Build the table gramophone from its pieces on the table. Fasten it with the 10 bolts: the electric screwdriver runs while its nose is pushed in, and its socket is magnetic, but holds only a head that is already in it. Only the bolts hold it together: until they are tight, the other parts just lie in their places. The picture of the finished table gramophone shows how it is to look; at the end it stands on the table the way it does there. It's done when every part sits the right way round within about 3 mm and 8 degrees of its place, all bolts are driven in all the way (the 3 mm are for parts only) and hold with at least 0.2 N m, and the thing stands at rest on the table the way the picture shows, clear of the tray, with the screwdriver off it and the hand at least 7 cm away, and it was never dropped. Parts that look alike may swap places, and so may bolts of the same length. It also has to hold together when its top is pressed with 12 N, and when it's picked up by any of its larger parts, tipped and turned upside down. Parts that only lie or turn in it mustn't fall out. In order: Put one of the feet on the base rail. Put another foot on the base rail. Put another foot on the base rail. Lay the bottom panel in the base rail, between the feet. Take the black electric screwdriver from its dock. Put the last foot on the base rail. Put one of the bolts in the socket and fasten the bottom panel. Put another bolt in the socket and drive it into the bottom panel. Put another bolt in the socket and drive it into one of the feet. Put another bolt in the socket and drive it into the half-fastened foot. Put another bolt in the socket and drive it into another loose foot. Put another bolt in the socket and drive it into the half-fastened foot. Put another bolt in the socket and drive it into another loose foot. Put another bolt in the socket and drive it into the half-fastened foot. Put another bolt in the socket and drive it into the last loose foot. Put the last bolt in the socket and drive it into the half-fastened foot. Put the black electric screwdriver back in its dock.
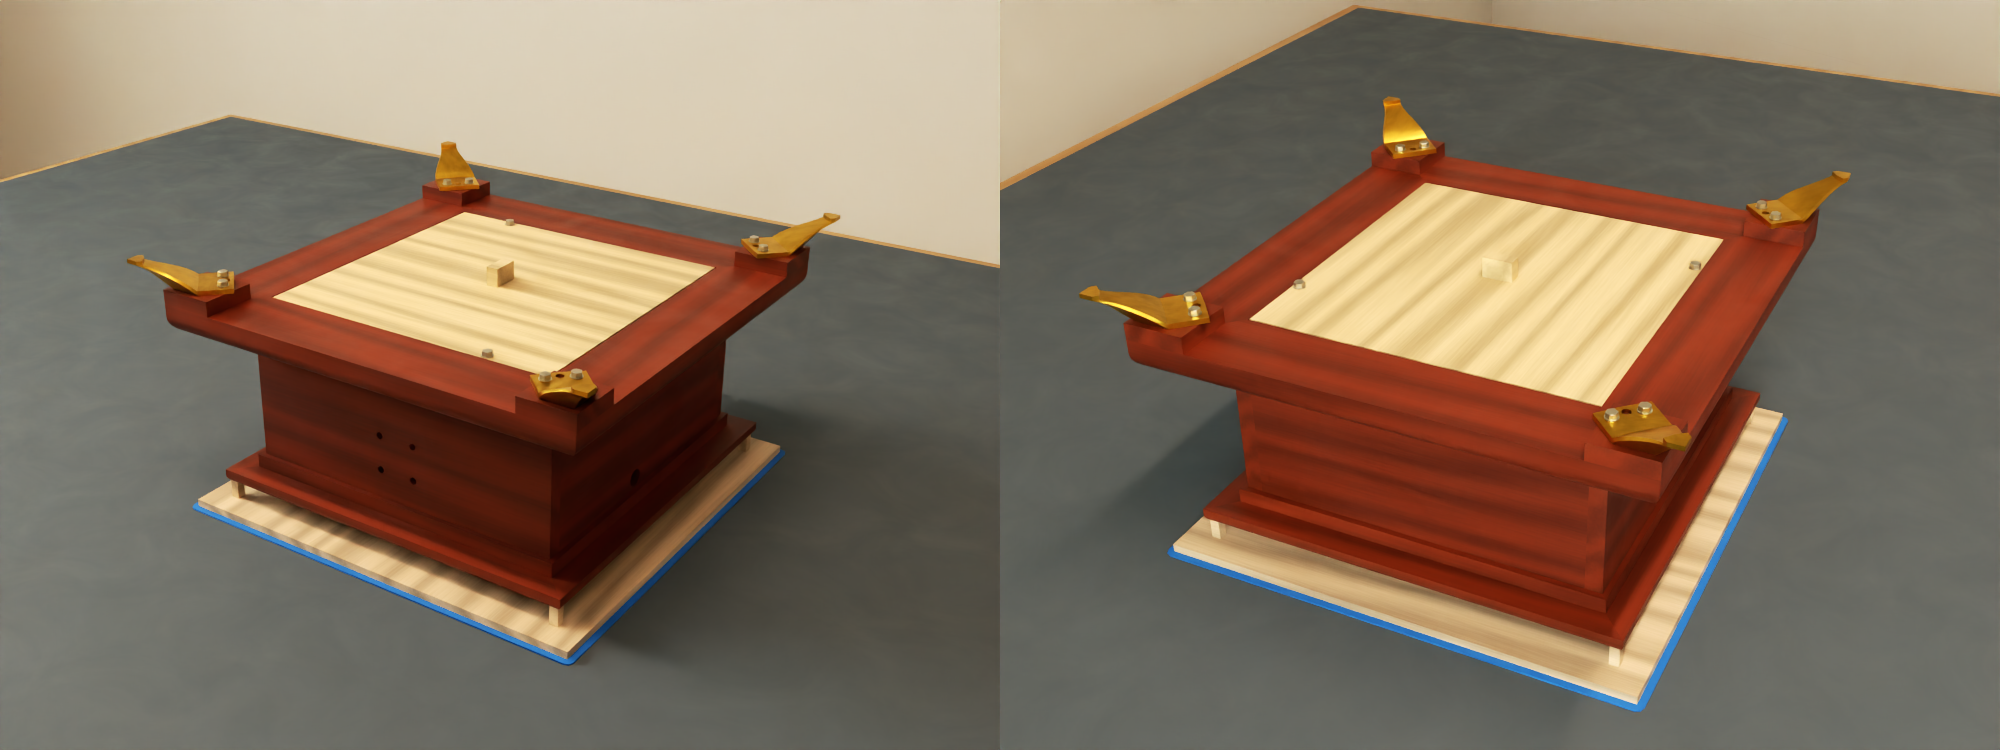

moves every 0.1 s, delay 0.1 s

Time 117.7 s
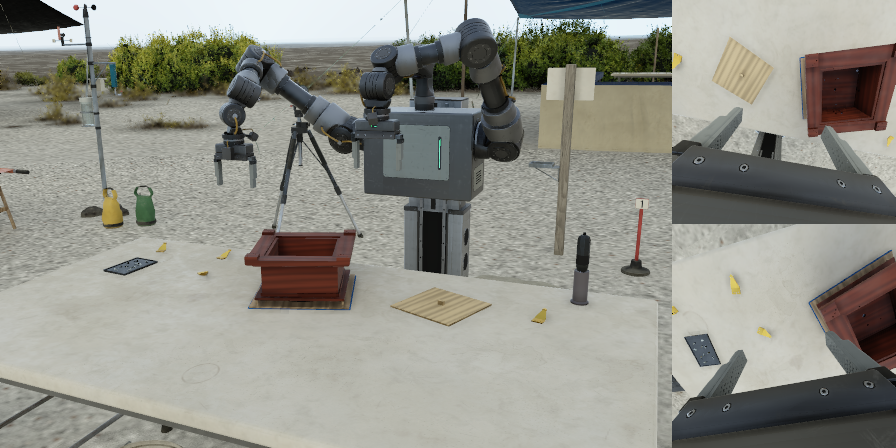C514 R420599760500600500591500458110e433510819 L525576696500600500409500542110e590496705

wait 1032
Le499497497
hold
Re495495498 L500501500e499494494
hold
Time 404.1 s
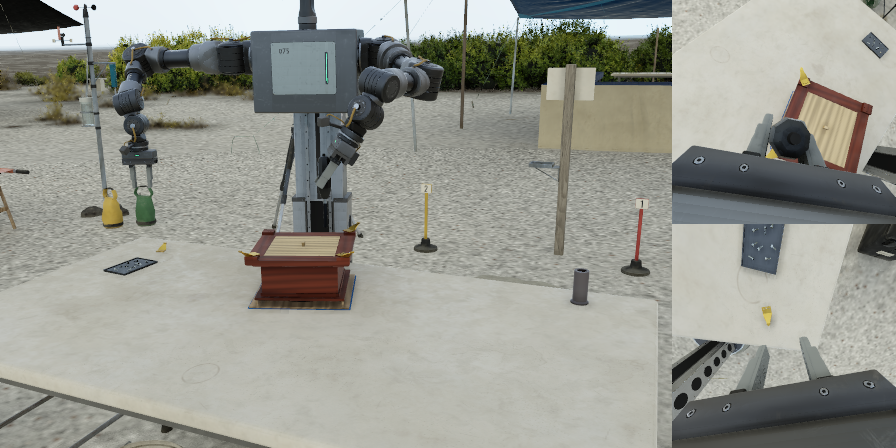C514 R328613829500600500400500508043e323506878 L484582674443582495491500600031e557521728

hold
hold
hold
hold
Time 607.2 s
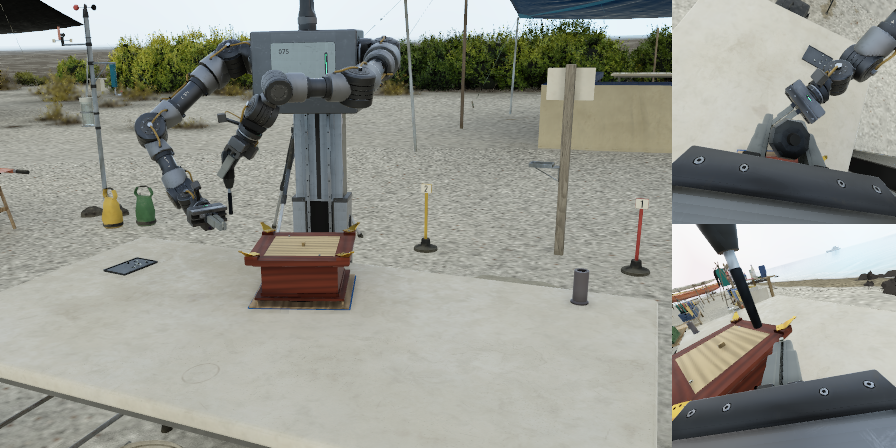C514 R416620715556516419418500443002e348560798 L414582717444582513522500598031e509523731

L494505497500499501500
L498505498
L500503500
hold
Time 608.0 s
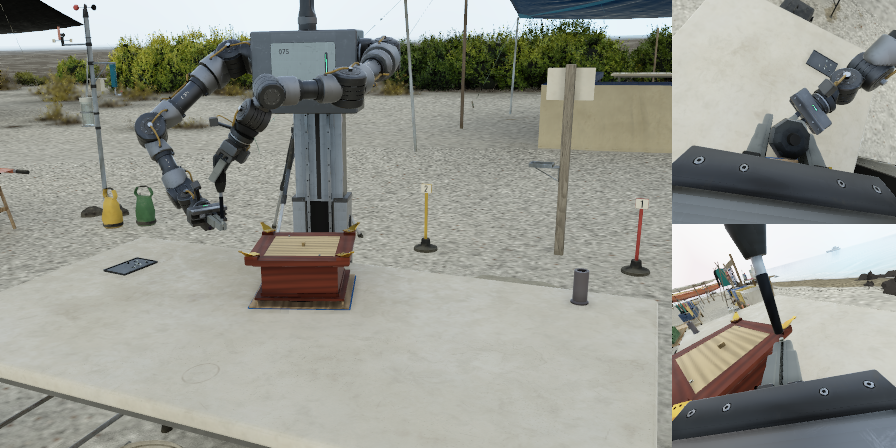C514 R416620715556516419418500443002e348560798 L411585716443581512520500598031e507525732

hold
hold
R500499501
hold
hold
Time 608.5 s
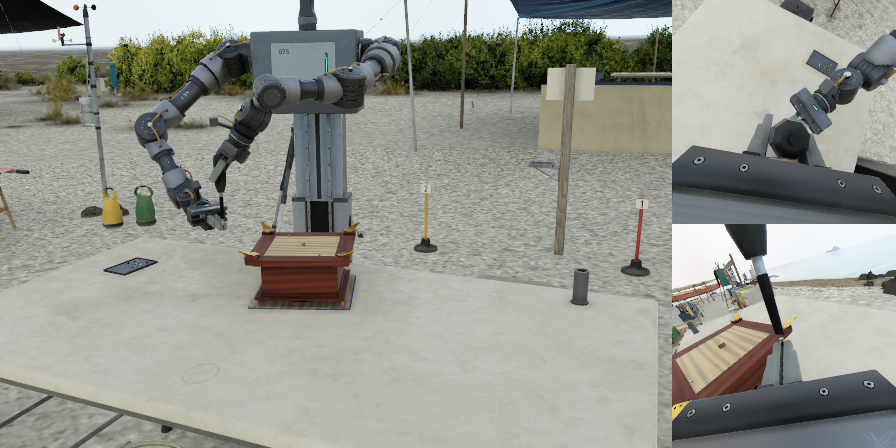C514 R416620715556516419418500443002e348560798 L411585716443581512520500598031e507525732

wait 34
L501499500500499500500
L501502500
L501504500
L501505500
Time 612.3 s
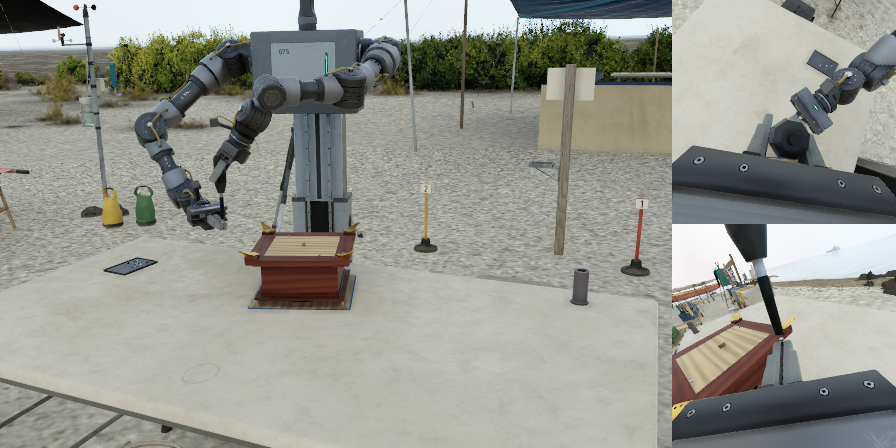C514 R416620715556516419418500443002e348560798 L411586716443581511519500598031e507525732

L501503500
L501503500
L501502500
hold
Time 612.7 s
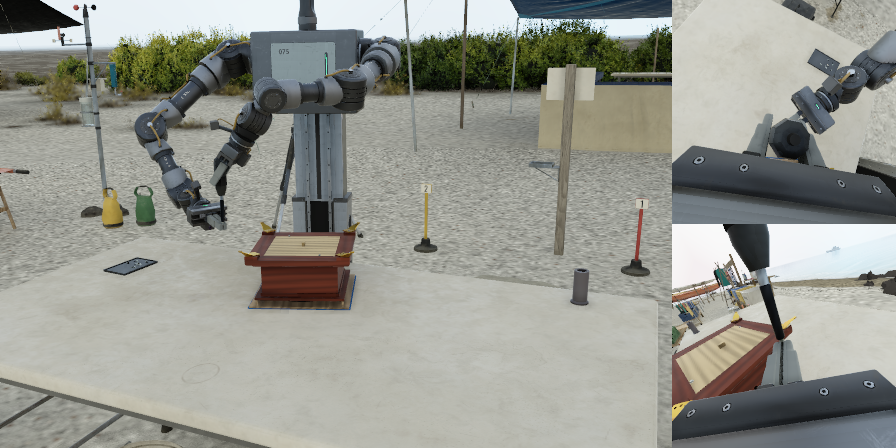C514 R416620715556516419418500443002e348560798 L412588716443581511519500598031e507526733

R501499500 L500501500500499499500
L501500499500496499500
R500498500499500500500 L501500499499494500500
L501500500499493500500
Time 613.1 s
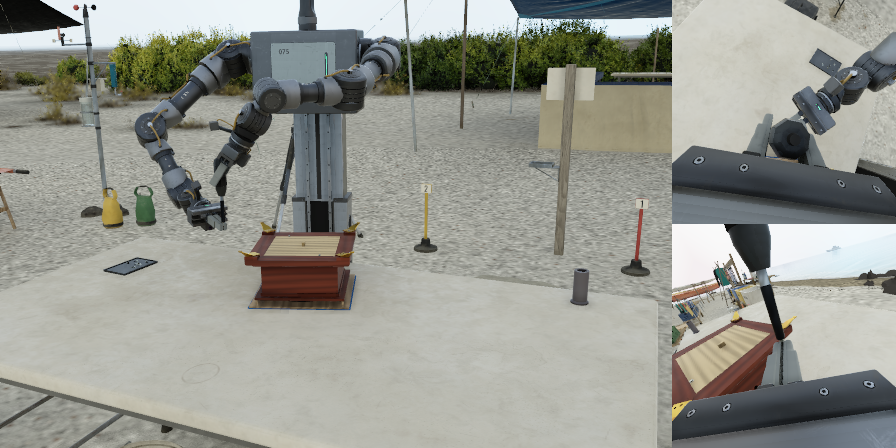C514 R416620715556516419418500443002e348560798 L412588715443582509515500599031e508527732

L500501502500494500500
L500501502500500500500
L499501502500508500500
L500502502500515500500
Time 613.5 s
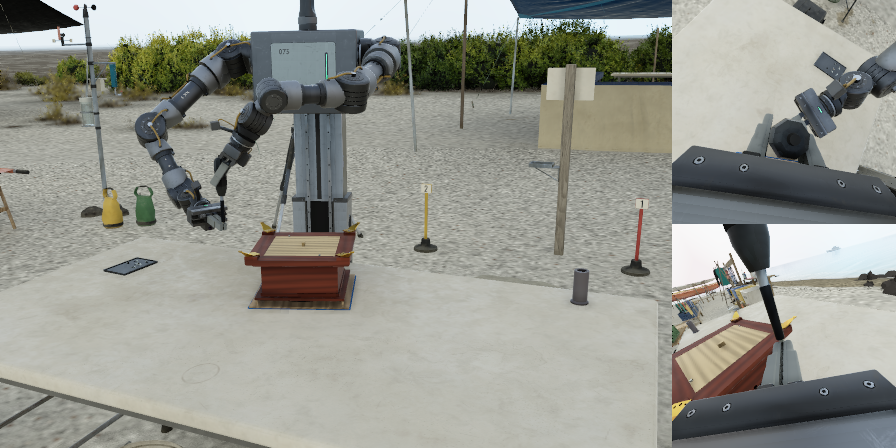C514 R416620715556516419418500443002e348560798 L411588716443581508515500599031e508527733

L501502502500516500500
hold
R501498500 L501501500500501499500
L501501500500493499500
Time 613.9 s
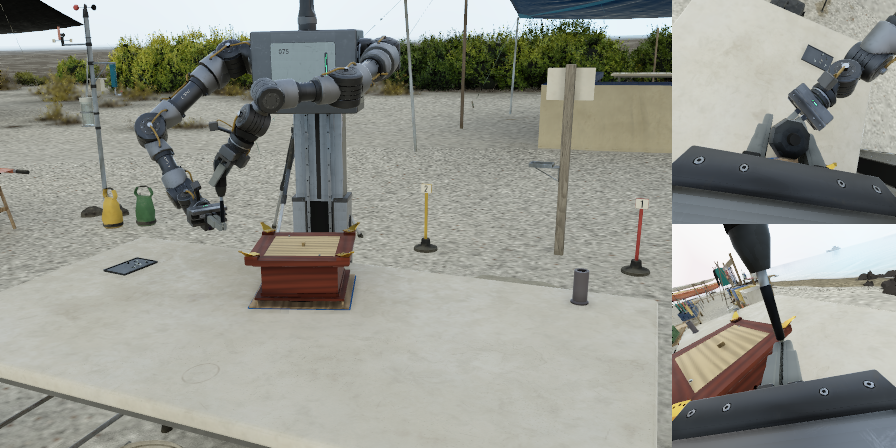C514 R416620715556516419418500443002e348560798 L411588716444581516527500596031e504524733

L500501499500489500500
hold
L501501500500496500500
L500501500500499500500
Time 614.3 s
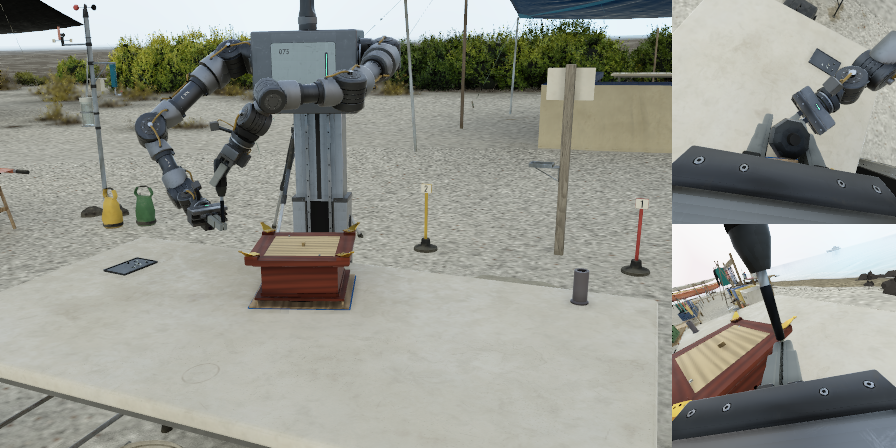C514 R416620715556516419418500443002e348560798 L412588716443581510518500598031e507527733

hold
hold
hold
hold
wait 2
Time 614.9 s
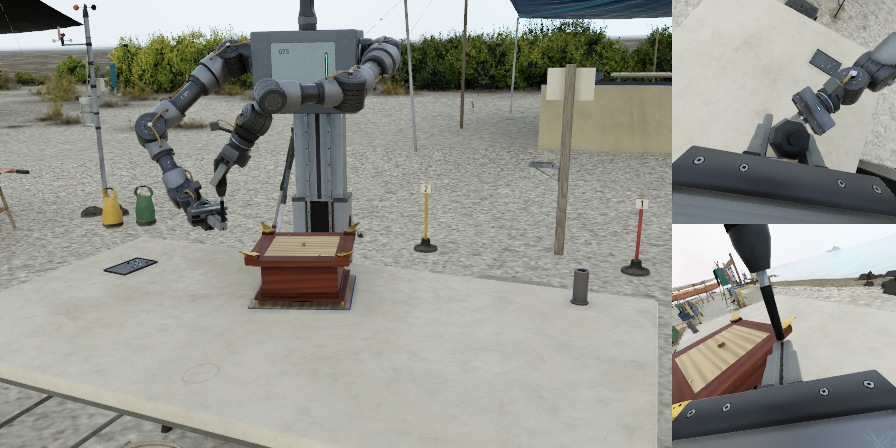C514 R416620715556516419418500443002e348560798 L411588716443581510517500598031e507527733

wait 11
L500500500
L500499500500502500500
hold
hold
hold
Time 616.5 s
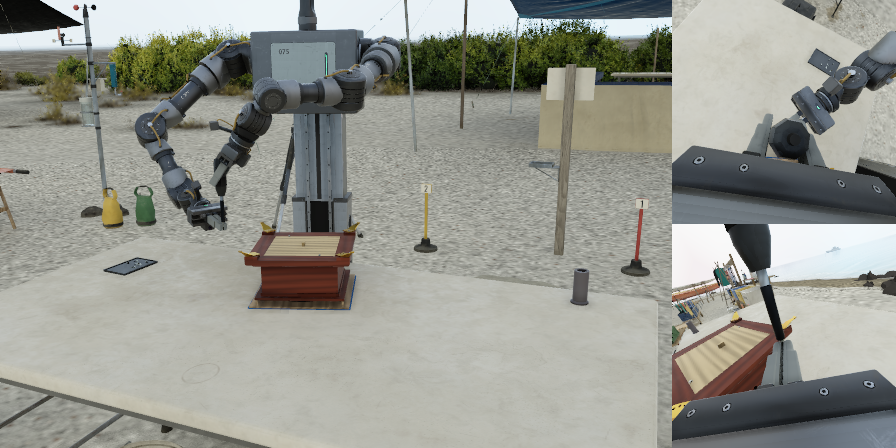C514 R416620715556516419418500443002e348560798 L411588716443581511519500598031e507526733

hold
L500501500
L500502499
L500502499499498500500
L501502500499495500500
L502501500499493500500
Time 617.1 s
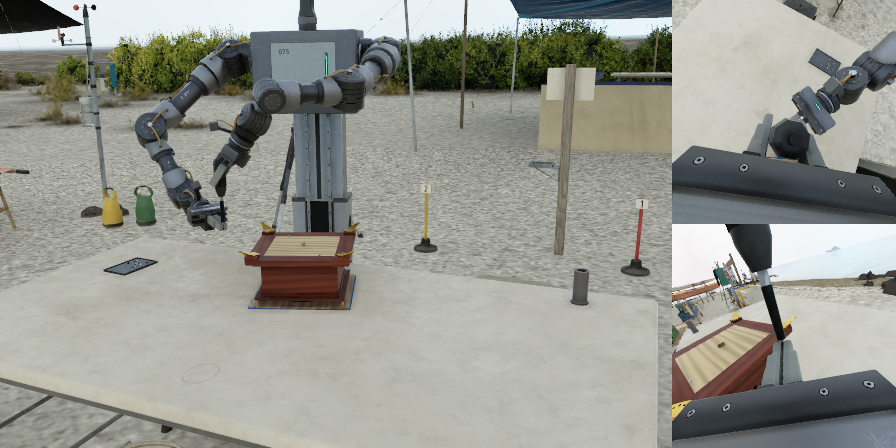C514 R416620715556516419418500443002e348560798 L411588716443582510516500599031e507527733

L501501501500493500500
L500501501500497500500
L499502502500504500500
L499502502500511500500
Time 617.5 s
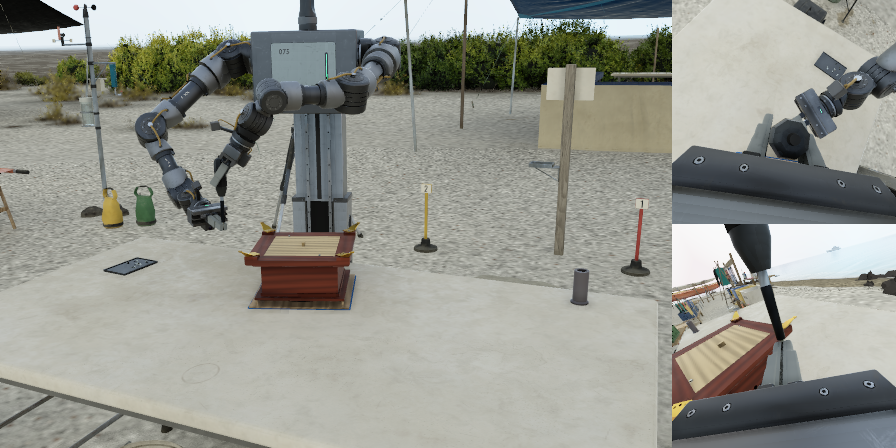C514 R416620715556516419418500443001e348560798 L411588716442582507513500599031e508528733

L500502502500516500500
L501501501500513500500
hold
L501501500499496500500
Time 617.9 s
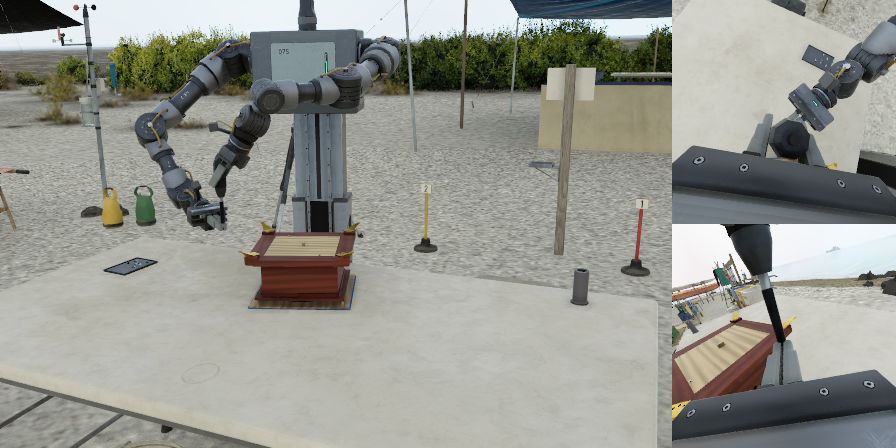C514 R416620715556516419418500443002e348560798 L411589716444581517528500596031e504525734

L501500499499489500500
L501500499500490500500
L501500499500495500500
hold
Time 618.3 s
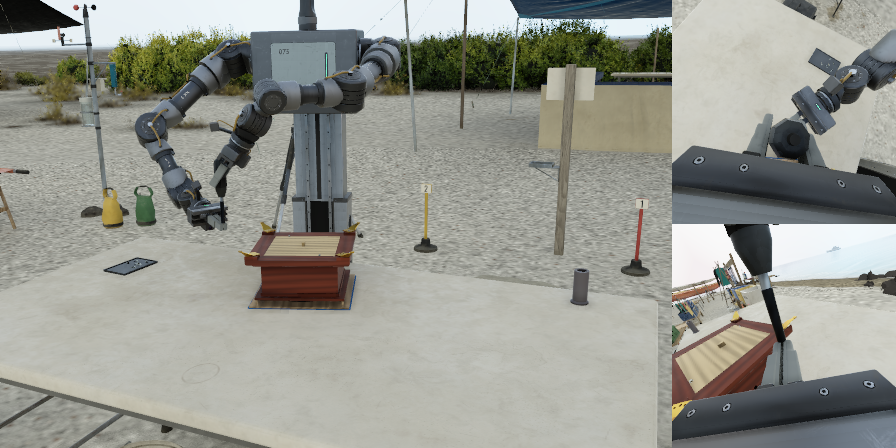C514 R416620715556516419418500443002e348560798 L412588716443581511518500598031e507527733

hold
hold
hold
hold
hold
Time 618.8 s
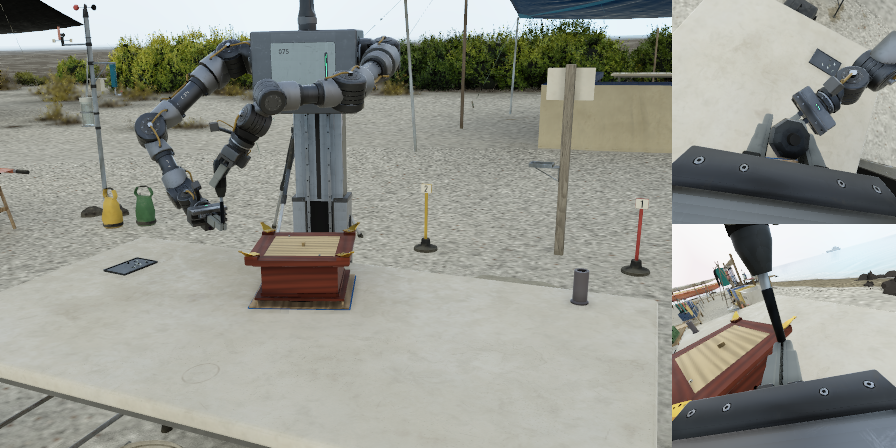C514 R416620715556516419418500443002e348560798 L411588716443581510518500598031e507527733

hold
hold
hold
hold
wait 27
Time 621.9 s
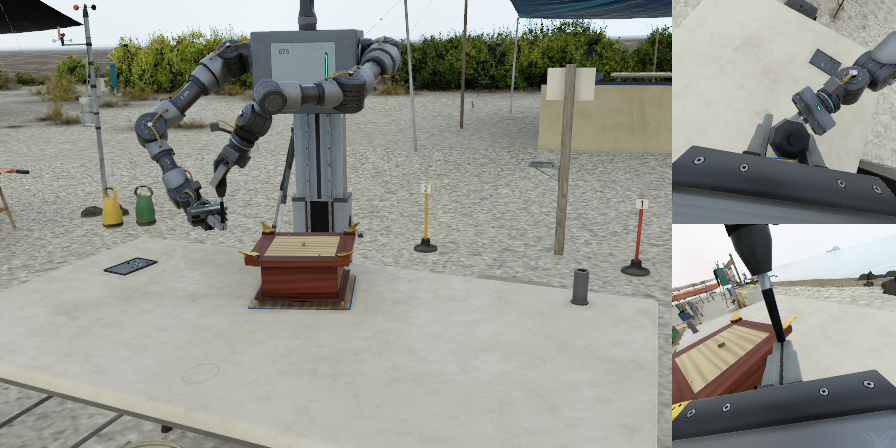C514 R416620715556516419418500443002e348560798 L411588716443581510518500598031e507527733

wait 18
R500499501500500500514
R500499501500500500510
hold
hold
hold
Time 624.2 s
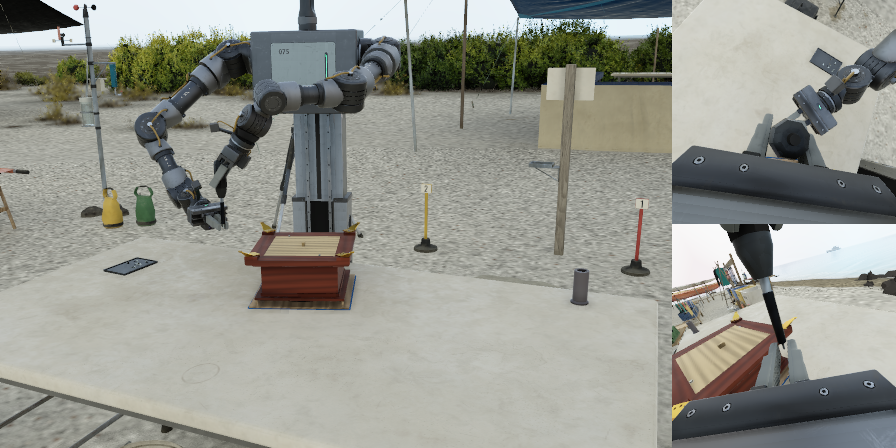C514 R416619715556516419418500443012e348560798 L411589716443582510518500598031e507528733

R497502504 L503495501
R493504509502500498500 L508492502e509495496
R485508517508501494500 L520490506500502500500
R479511524515503490500 L531490511500504500500
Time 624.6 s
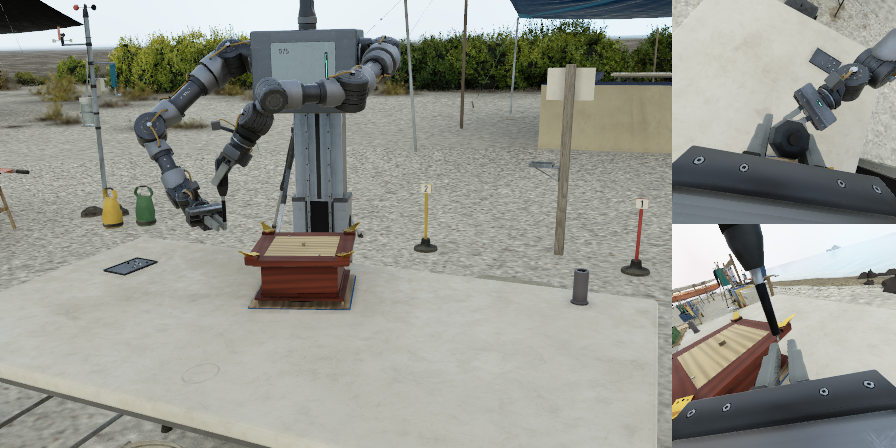C514 R413621718556517419417505444012e347559801 L414587717443582510519500598031e511526732

R472515529524506484500 L543493515500506499500
R468517530530508480503 L551495518500507499500
R465518530534511477500 L555498519501508500500
R465518530535513477500e476480519 L556499519501508500500e555505497
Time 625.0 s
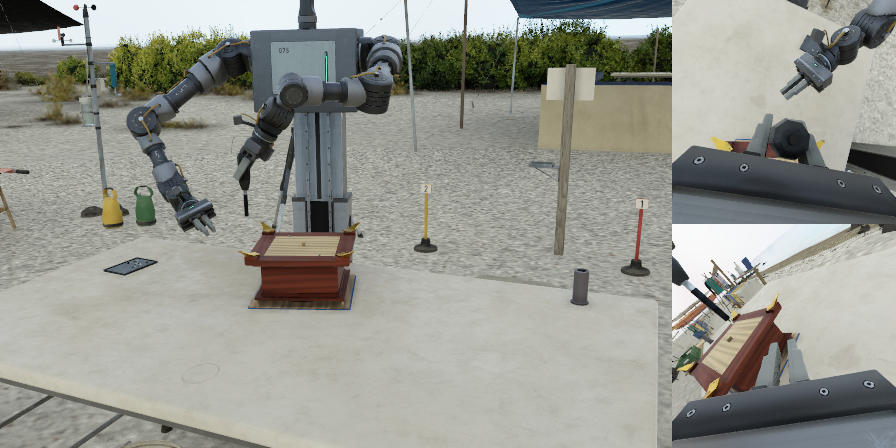C514 R401628730554533423419545462014e338554810 L433585723445582515527501596031e530529728

R464519532536515477496 L556500518501508500500
R464520532535517478500 L556500518500507499500
R464519533535519479500 L555499519500507500500
R464517533534521480500 L555499521501508500500
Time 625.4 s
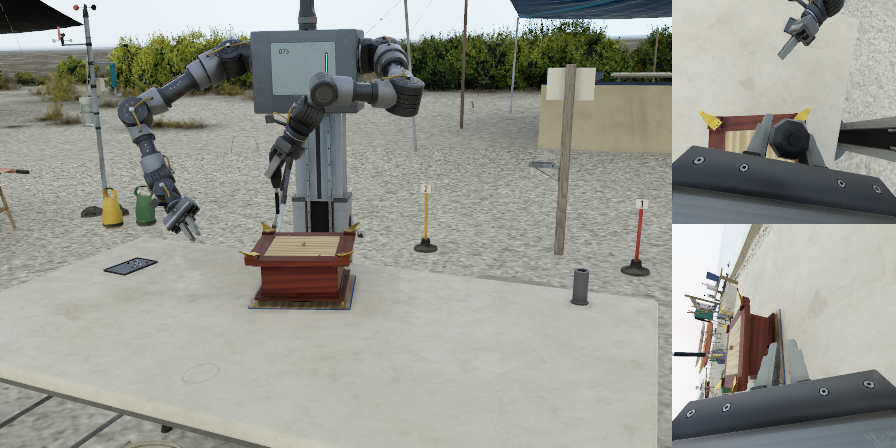C514 R387635742551551431436576509009e330547818 L455585729447582520536501593031e551531729

R464517532533523482500 L554498520501508500500
R465517530533524483500 L554497518501508500500
R464517530533526484500 L554498518500507500500
R464517530532528485500e492486510 L554499518500507500500
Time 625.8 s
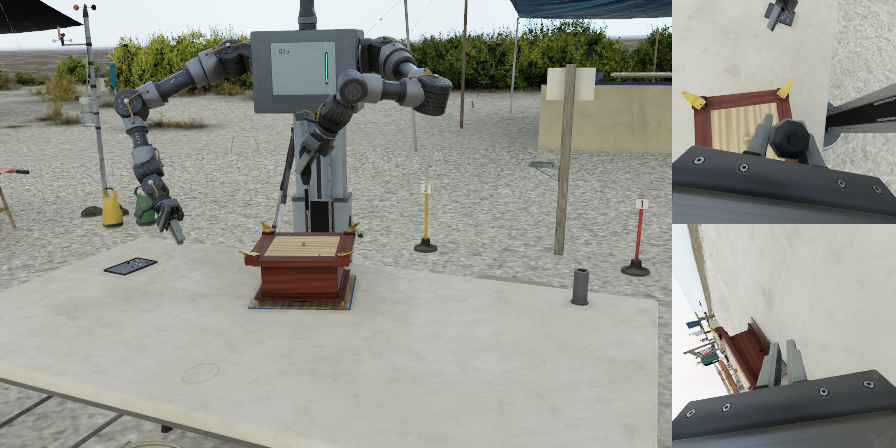C514 R372642755545568442467573560009e325541825 L476584736449582525545500589031e570531734

R464517531530530486500 L554501518501508500500
R464516531529531488500 L552504516501508500500e542493520
R463516532529532489500 L541512513501507500500
R463516532528533490500 L529518509501506500500
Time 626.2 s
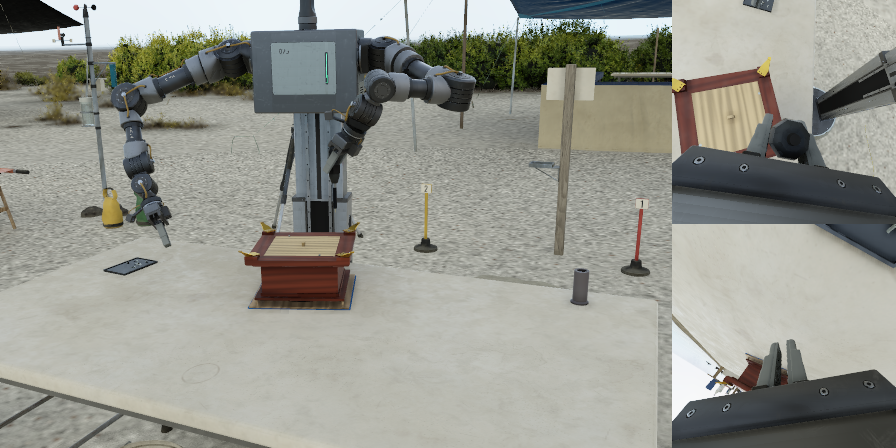C514 R358649768537582455511544589009e323537829 L496586742451582531553500585031e587529741

R464517531527534492500 L515521505501505500500
R464518529525534494500 L506521502500503500500
R468518525522531496500 L502519501
R473518522518526498500 L501515500
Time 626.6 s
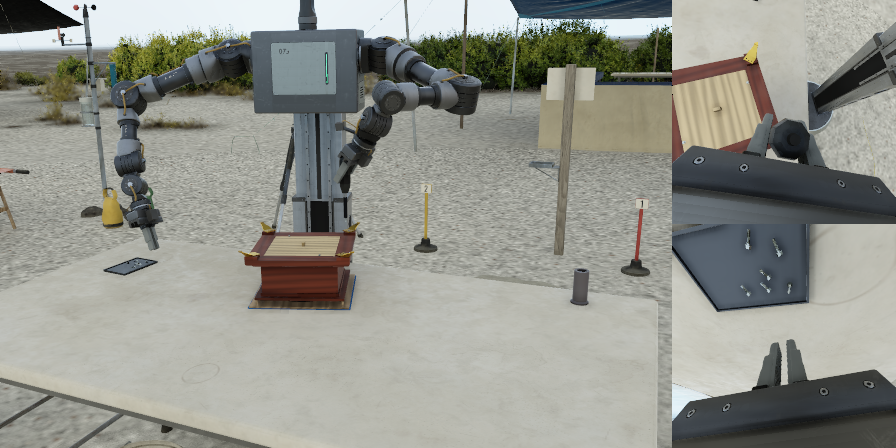C514 R344656780529591470555510583009e323537831 L500595744453581534557500582031e589533744

R483517514512518499500 L501510500
R490518510507511500500e505510492 L501507501
R496515505503505500500
R499510502
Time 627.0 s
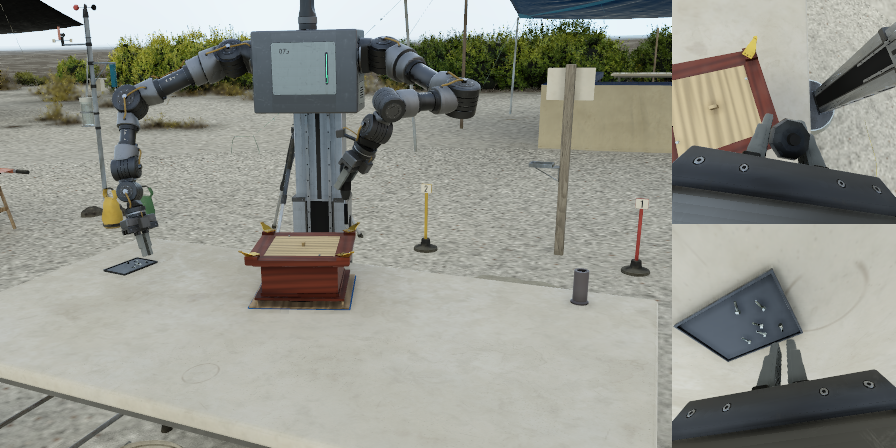C514 R339663784525594476569500572009e324540829 L500598744453582533557500582031e589535744

R500505501
R500502501
hold
R500500500
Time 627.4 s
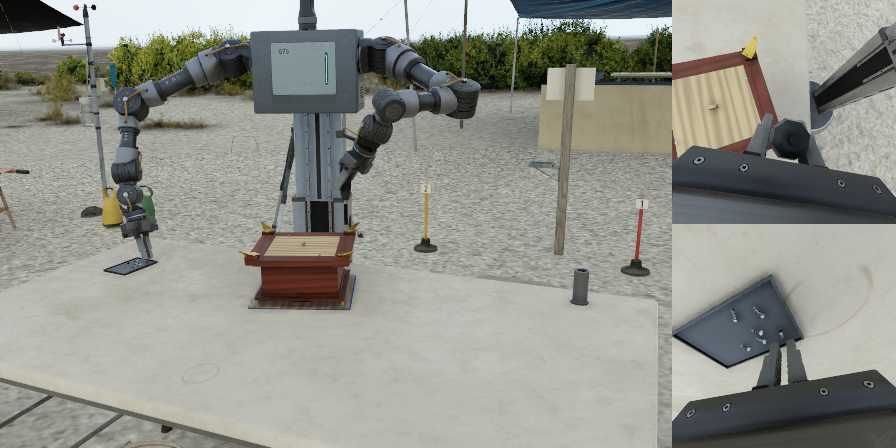C514 R339664784525594476569500572009e325541829 L500598744453582533557500582031e589535744

hold
hold
hold
L500499500
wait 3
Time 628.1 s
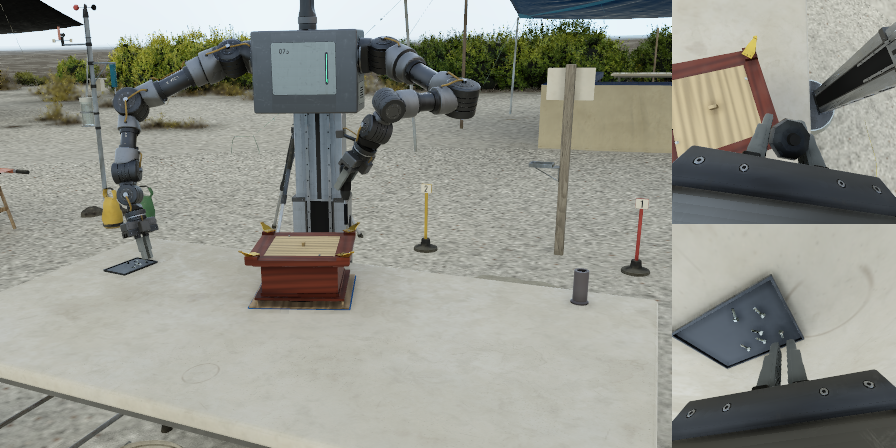C514 R339664784525594476569500572009e325541829 L500598744453582533557500582031e589535744

hold
hold
hold
hold
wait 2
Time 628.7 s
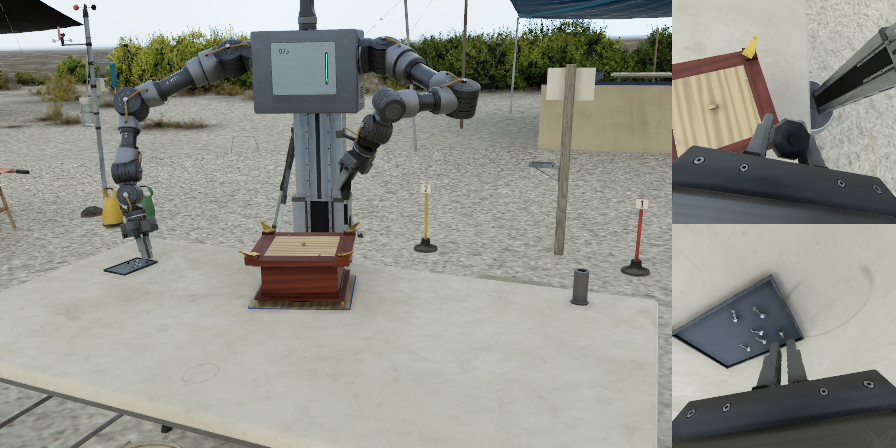C514 R339664784525594476569500572009e325541829 L500598744453582533557500582031e589535744

hold
hold
hold
hold
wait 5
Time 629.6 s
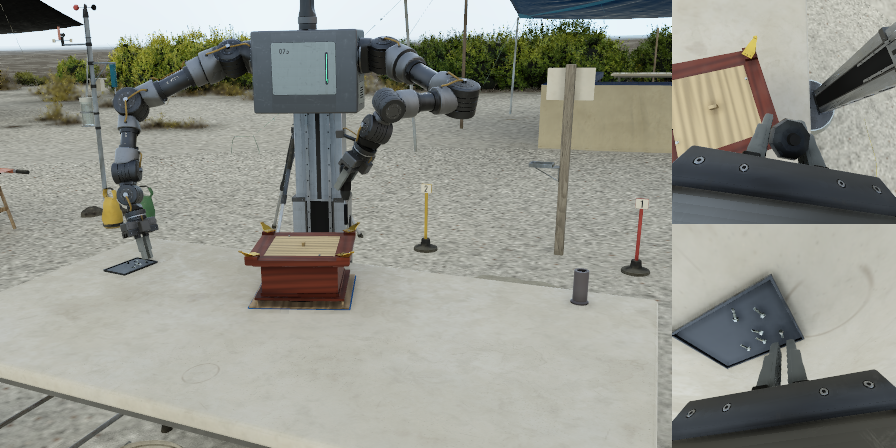C514 R339664784525594476569500572009e325541829 L500598744453582533557500582031e589535744

hold
hold
hold
hold
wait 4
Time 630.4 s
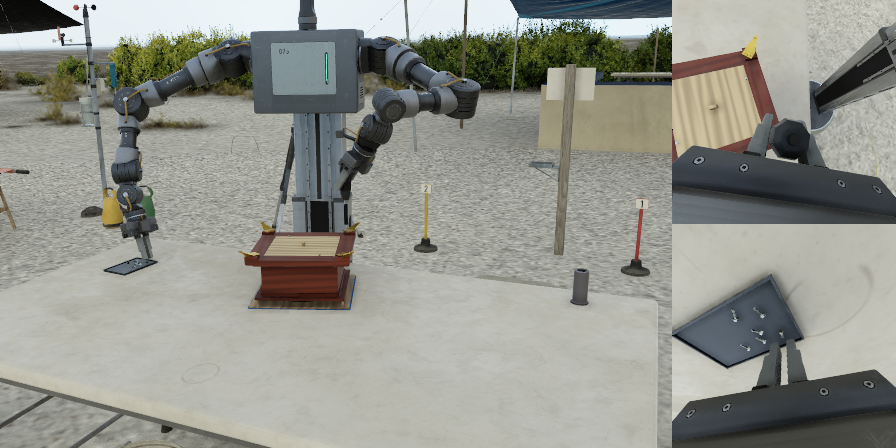C514 R339664784525594476569500572009e325541829 L500598744453582533557500582031e589535744

hold
hold
hold
hold
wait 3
